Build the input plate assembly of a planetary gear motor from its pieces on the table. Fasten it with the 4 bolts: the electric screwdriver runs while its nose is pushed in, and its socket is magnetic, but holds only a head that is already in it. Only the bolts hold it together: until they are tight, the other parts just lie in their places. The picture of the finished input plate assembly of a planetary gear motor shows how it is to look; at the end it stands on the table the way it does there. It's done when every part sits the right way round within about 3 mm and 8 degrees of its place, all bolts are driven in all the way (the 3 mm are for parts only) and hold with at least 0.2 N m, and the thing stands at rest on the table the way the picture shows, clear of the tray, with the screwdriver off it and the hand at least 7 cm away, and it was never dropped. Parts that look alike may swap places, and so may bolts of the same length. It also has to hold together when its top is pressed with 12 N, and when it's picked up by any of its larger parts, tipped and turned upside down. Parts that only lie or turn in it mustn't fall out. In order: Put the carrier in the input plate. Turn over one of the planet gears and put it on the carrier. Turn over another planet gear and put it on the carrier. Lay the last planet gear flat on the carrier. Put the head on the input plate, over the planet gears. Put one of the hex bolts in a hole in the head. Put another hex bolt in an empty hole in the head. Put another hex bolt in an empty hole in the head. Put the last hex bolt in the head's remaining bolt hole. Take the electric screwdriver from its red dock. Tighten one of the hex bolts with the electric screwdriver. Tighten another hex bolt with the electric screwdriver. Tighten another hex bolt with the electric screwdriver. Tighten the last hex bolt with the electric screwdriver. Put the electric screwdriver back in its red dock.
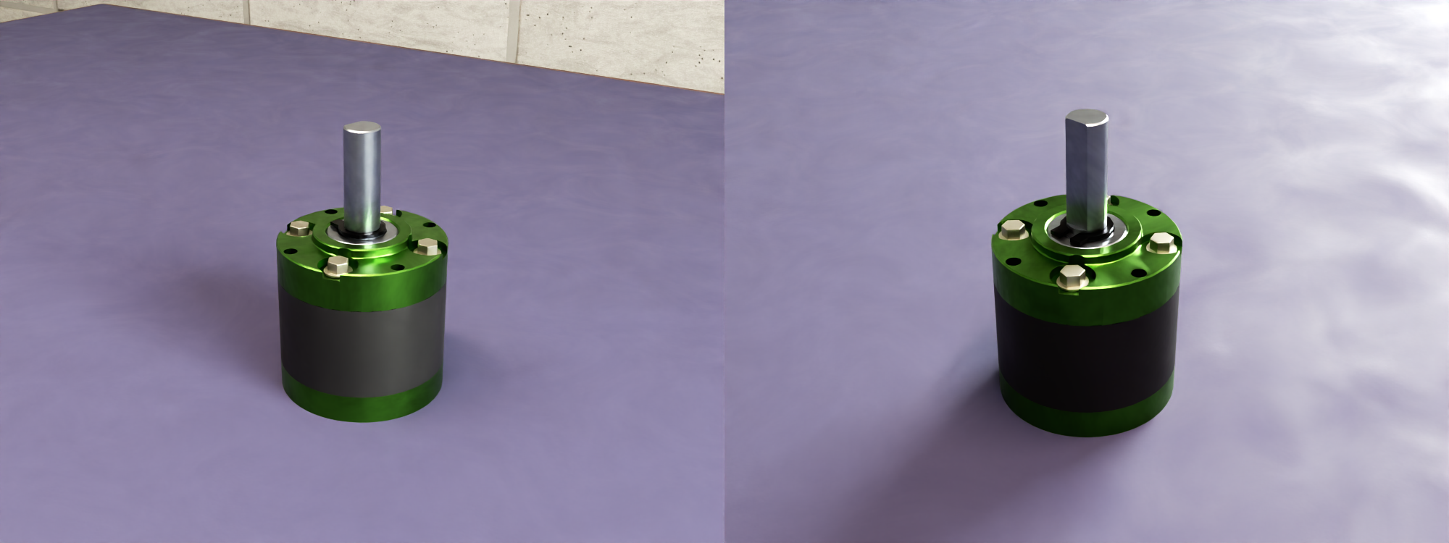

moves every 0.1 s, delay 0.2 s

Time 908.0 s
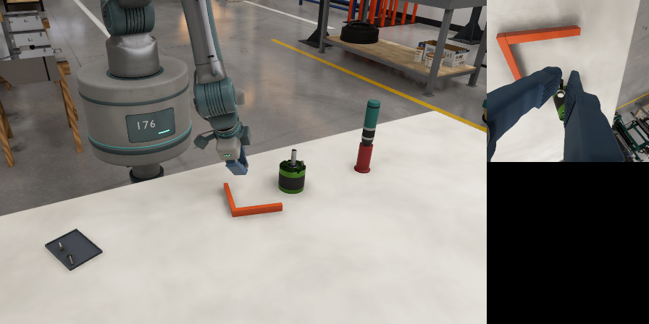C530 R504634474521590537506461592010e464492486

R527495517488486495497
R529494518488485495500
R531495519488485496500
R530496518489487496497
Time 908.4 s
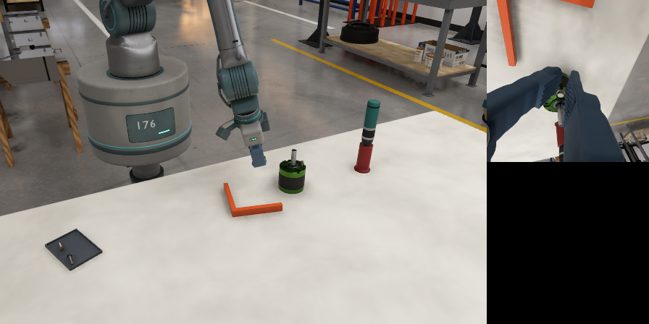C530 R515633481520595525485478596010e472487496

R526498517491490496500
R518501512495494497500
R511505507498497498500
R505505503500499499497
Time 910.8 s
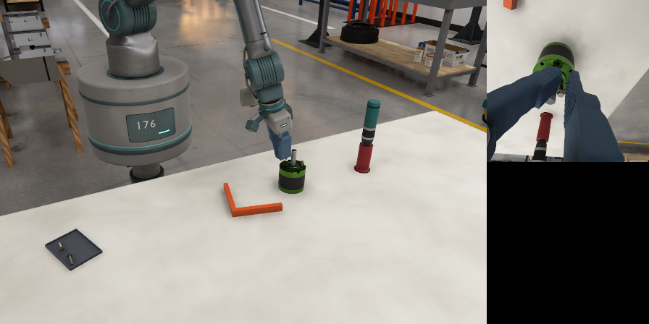C530 R530634489522596515466494594010e481487507

R494507493
R496507496
R497506498
R499504500
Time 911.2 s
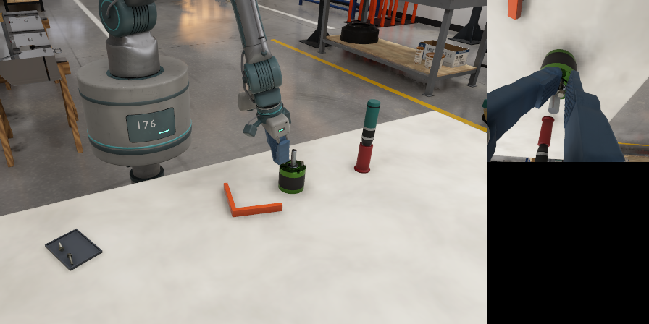C530 R528636486522597514466494594010e481489504

R499500500
hold
hold
hold
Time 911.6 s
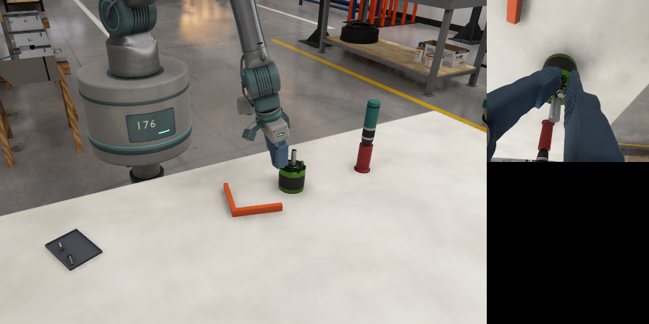C530 R528638485522597514466494594010e482490503

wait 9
R498500500500500501500
hold
R499500501
R499500501
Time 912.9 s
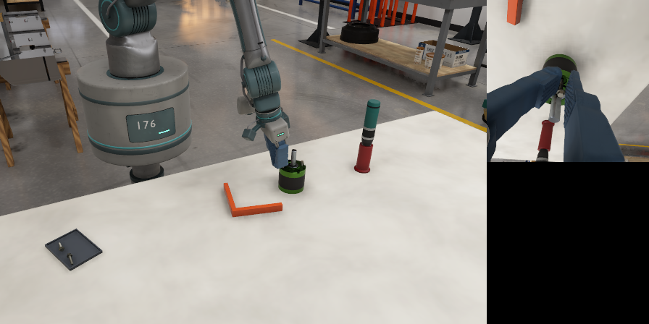C530 R528638485521597514466494594010e482490503

hold
R498500501
hold
R499500500
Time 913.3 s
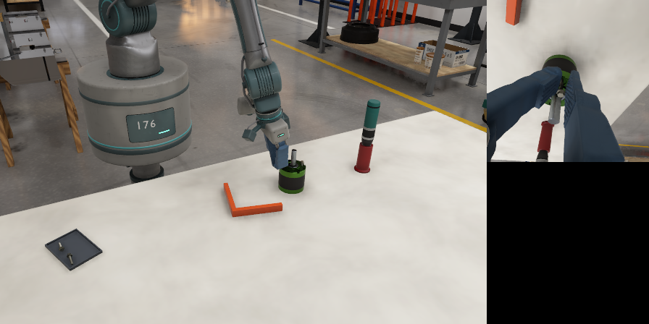C530 R528639485521597514466494594010e482491503

R499500500
hold
R499500500
hold
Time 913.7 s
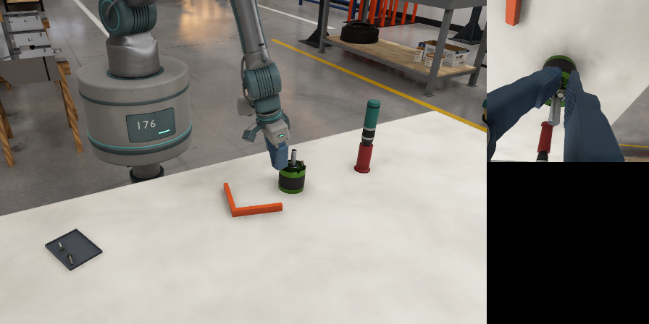C530 R528639485521597514466494594010e482491503

R499500500
hold
R499500500
hold
hold
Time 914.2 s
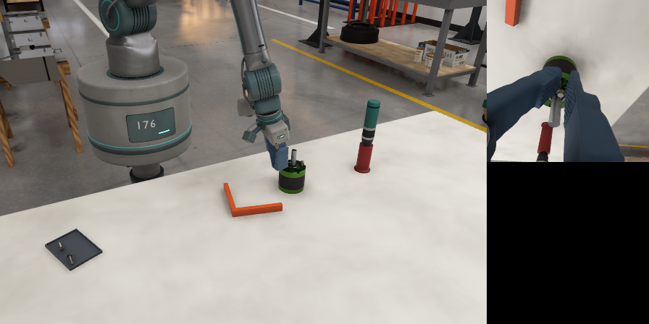C530 R528640485521597514466494594010e482491503

hold
hold
hold
hold
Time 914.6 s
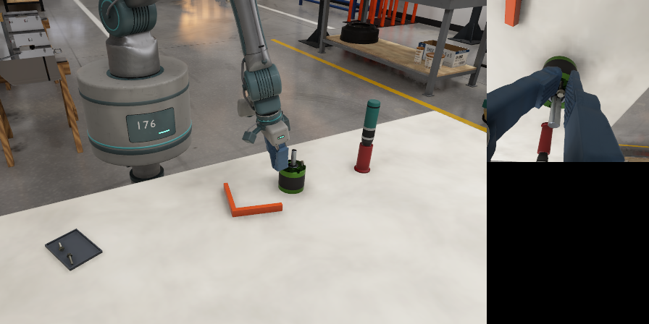C530 R528640485521597514466494594010e483492503

hold
R499499501500500499514
R499499501500500499506
hold
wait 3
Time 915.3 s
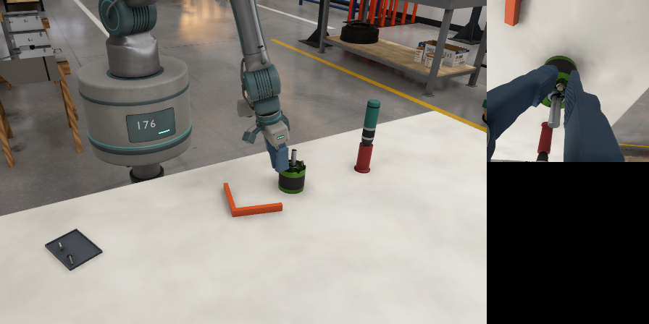C530 R528640485521597514466494594016e483492502

hold
R498497501
R498496501
R498493501
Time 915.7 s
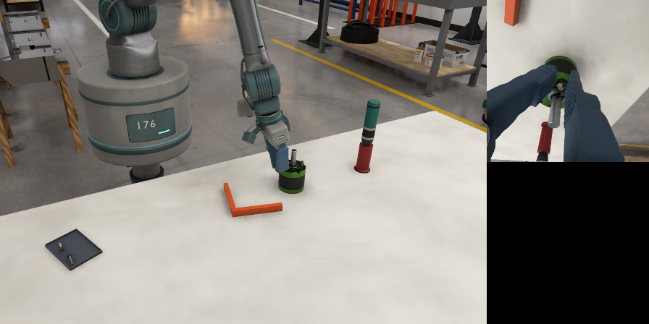C530 R528640485521597514466494594016e483492502

R498491501
R499489501
R499488501
R499491501
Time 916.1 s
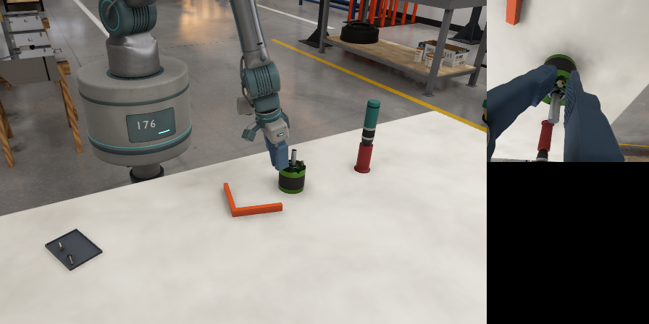C530 R527638485521597514466494594016e482490503

hold
hold
hold
hold
